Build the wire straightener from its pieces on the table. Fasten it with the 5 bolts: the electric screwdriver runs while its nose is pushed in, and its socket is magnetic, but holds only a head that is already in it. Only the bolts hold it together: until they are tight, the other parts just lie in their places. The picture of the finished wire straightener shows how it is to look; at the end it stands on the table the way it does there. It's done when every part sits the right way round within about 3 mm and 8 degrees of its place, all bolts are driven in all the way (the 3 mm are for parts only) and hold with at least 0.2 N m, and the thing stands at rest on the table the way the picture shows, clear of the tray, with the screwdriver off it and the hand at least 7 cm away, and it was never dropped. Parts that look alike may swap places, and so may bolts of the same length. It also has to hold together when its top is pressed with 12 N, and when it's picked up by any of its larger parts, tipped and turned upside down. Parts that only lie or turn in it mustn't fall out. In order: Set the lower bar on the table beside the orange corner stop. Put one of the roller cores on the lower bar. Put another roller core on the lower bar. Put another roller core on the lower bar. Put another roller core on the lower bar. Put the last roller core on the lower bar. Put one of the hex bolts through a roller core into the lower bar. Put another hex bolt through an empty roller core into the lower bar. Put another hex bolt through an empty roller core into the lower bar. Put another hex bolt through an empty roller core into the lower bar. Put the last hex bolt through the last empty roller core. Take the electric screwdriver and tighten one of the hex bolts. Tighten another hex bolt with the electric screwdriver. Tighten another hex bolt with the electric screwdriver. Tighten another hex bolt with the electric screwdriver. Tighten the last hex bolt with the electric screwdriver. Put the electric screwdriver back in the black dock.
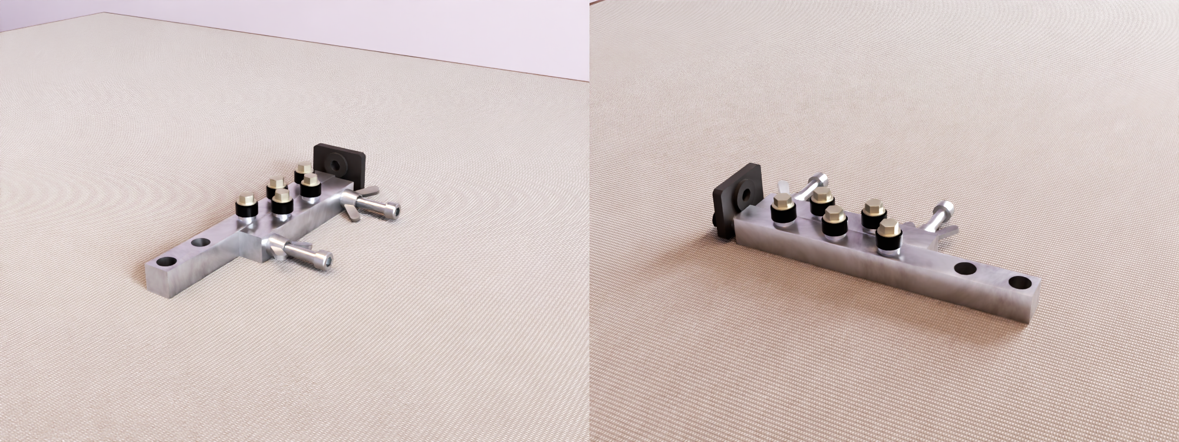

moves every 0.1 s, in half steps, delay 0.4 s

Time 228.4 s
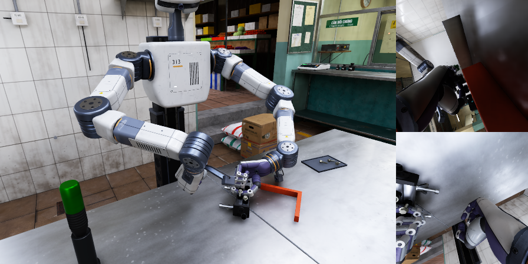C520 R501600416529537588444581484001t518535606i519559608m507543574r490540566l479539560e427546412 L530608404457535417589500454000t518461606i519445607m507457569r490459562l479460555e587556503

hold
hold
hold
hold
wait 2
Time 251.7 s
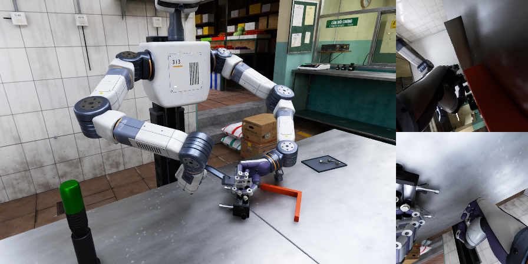C520 R501600416529537588444581484001t518535606i519559608m507543574r490540566l479539560e427546412 L530608404458535417589500455000t518458605i519447607m506455563r490457556l478458551e588556504

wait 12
Li500503499
Lt500498499i500502499m500500501r500500501l500500501
Lm500500502r500500502
Lm500501502r500501502l500501501
Lm500501502l501501501
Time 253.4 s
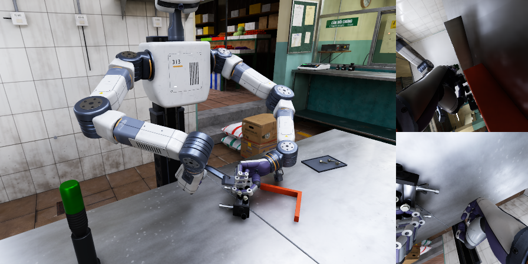C520 R501600416529537588444581484001t518535606i519559608m507543574r490540566l479539560e427546412 L530608404458535417589500455000t518458605i519447607m506455563r490457556l478458551e588556504

hold
hold
Lm500500501r500500501l500500501
Lt500500499i500501500m500500502r500500502
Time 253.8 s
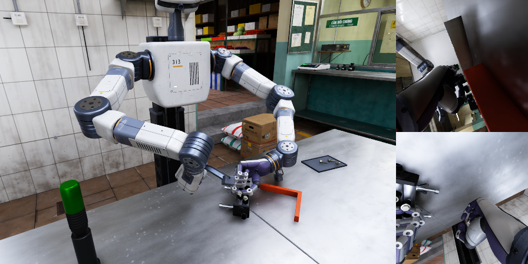C520 R501600416529537588444581484001t518535606i519559608m507543574r490540566l479539560e427546412 L530608404458535417589500455000t518458605i519447607m506456565r490458558l478459553e588556504

Lt500503500i500498500m500499504r500502503l501501504
Lt500505501i499495500m500500504r500503504l500501503
Lt500505501r500502504
Lm500500502r500500502l500500502
Lt500503500i500498500m500500502r500500502
Li500498500m500500502r500500502l500500502
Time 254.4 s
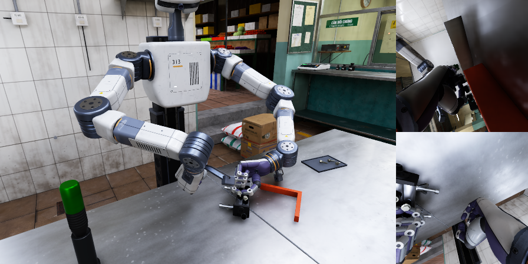C520 R501600416529537588444581484001t518535606i519559608m507543574r490540566l479539560e427546412 L530608404458535417589500455000t518461606i519445608m506456569r490460562l479460556e588556504

Lt500503500i500497500m500500502r500499502
Lm500500502l500500501
Lt500504500i499497500m500500502
Lt500505501i499496500l501501501
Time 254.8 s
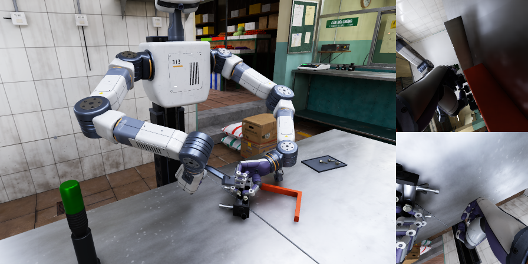C520 R501600416529537588444581484001t518535606i519559608m507543574r490540566l479539560e427546412 L530608404458535417589500455002t517465606i518441608m506456572r490461565l479460558e588556504

Lt500504500
Lt500502500
hold
hold
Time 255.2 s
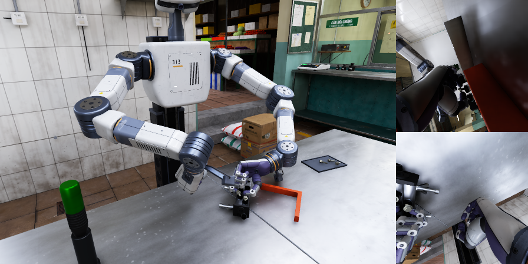C520 R501600416529537588444581484001t518535606i519559608m507543574r490540566l479539560e427546412 L530608404458535417589500455008t517469606i518437608m507456574r490460566l479461559e588556504

hold
hold
hold
hold
